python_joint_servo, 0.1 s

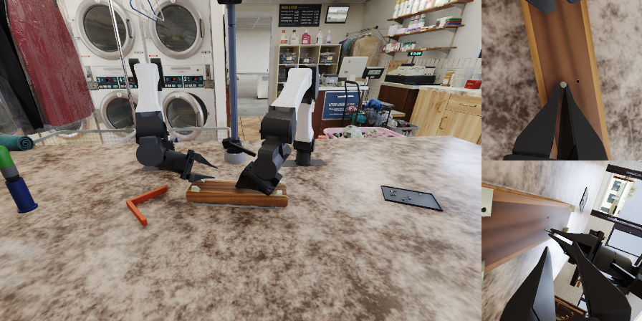R joints 14 10 121 25 24 2, 324 -73 862, -6 93 -37, -43 31 85, 28. L joints 29 31 86 65 62 89, 343 5 826, -27 -39 -88, -87 50 5, 6. Camera 922 -11 1167, -91 4 -41, 5 100 -1
right.servo_j([0.244, 0.182, 2.105, 0.428, 0.418, 0.041])
right.gripper.move(0.028)
left.servo_j([0.511, 0.547, 1.508, 1.139, 1.083, 1.557])
left.gripper.move(0.006)

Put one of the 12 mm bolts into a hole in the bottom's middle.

left.servo_j([0.511, 0.550, 1.513, 1.131, 1.083, 1.557])
left.gripper.move(0.003)
